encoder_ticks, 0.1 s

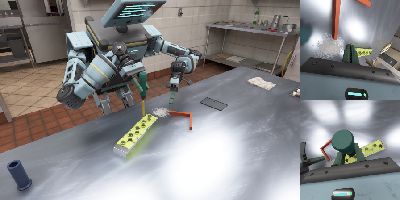R joints 94 30 -47 129 40 -107 56, 530 -123 239, 70 14 -70, 19 -98 0, 29. L joints 97 45 -75 119 63 -57 -66, 510 77 90, 36 -54 -77, 51 -57 64, 2. Torso joints 352. Base. Camera 1145 -542 601, -70 52 -49, 60 80 0
3116,2393,1509,3513,2508,834,2685,29,3150,2565,1195,3407,2765,1398,1293,2,352,0,0,2048

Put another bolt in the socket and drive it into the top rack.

3115,2393,1510,3515,2508,834,2685,0,3168,2552,1153,3417,2722,1457,1154,0,352,0,0,2048
